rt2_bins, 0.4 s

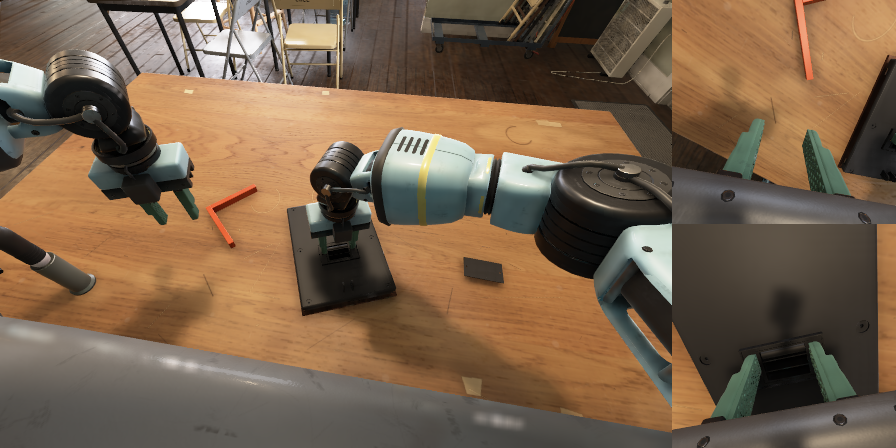R 494 57 45, 0 0 -100, 36 -93 0, 50. L 427 320 183, 0 0 -100, 36 -93 0, 40. Base. Head 9 54. Camera 178 11 559, 58 9 -81, 16 -99 0

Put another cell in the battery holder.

0 129 128 145 128 128 128 139 128 128 128 128 128 128 161 128 128 128 128 128
